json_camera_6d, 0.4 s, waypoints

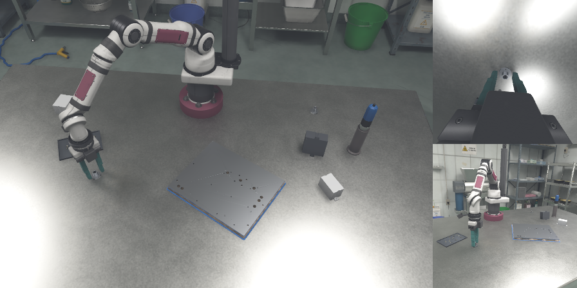R -396 91 1168, -1 66 75, -75 49 -43, 34. Camera 965, 0 -65 -76
{"arm": {"position": [-0.396, 0.091, 1.168], "rotation": [0.658, 0.571, -0.491, -0.753, 0.494, -0.435], "gripper": 0.034}}

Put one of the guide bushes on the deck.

{"arm": {"position": [-0.396, 0.093, 1.170], "rotation": [0.658, 0.571, -0.491, -0.753, 0.493, -0.436], "gripper": 0.000}}
